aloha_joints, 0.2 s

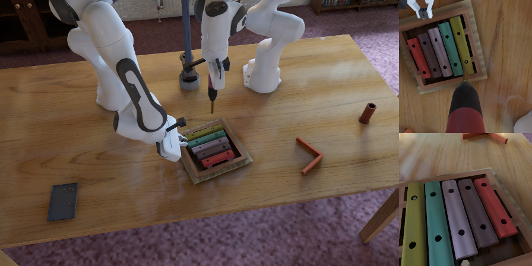R joints -8 19 32 144 95 42 22, 441 -85 100, 1 83 -56, 100 -1 1, 2. L joints 36 -21 11 142 4 59 -46, 346 44 321, 0 0 -100, -100 0 0, 35. Camera 1261 -161 1137, -63 11 -77, 16 99 0
[0.635, -0.358, 0.189, 2.472, 0.078, 1.025, -0.801, 0.44, -0.148, 0.330, 0.555, 2.509, 1.667, 0.725, 0.385, 0.02]

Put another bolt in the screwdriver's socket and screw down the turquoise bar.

[0.635, -0.274, 0.205, 2.367, 0.071, 1.042, -0.776, 0.32, -0.309, 0.371, 0.466, 2.532, 1.550, 1.028, 0.294, 0.00]
